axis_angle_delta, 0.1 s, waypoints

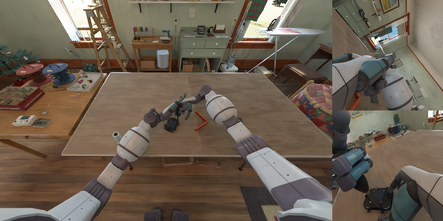R 667 -110 825, -67 32 -67, 53 84 -12, 46, tips 22 12 152, 21 103 153, 9 54 93. L 597 -147 971, -34 -93 16, -94 35 3, 0, tips 87 -116 98, 31 -47 92, 7 -43 84. Base. Head 0 50. Camera 162 0 1491, 64 0 -77, 0 -100 0

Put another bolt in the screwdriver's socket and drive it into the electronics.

right position: 0.0 0.0 0.0; rotation: -0.74 0.67 0.00 0.3; gripper: 4.6; index: 0.1 0.0 0.0; middle: 0.0 -0.1 -0.1
left position: 0.1 0.2 0.0; rotation: 0.50 -0.86 0.01 0.4; thumb: -0.4 -0.2 0.0; index: 0.1 -0.1 -0.4; middle: 0.0 -0.2 -0.5
base: 0.0 0.0 0.0
head: 0.1 0.1
